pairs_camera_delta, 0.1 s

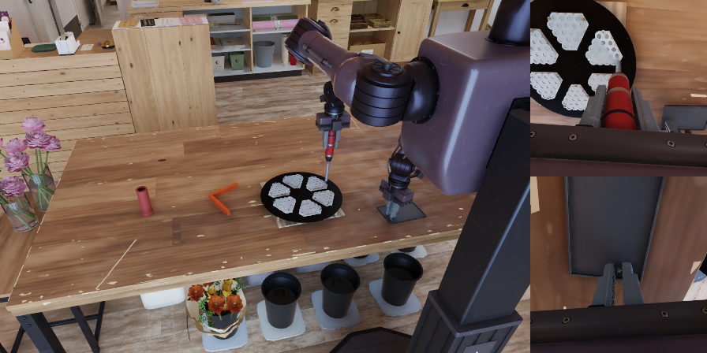R 450 129 1301, 1 82 57, 46 50 -73, 9. L 236 -117 1323, 1 82 57, 98 -12 16, 29. Base. Camera 1644, -1 -82 -58

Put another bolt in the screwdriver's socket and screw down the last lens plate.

R: position x=+0 y=+2 z=+1 rotation rx=+0.0 ry=+0.0 rz=+0.1 grip=+1 | L: position x=-1 y=+0 z=+1 rotation rx=+0.1 ry=-0.1 rz=+0.1 grip=-29
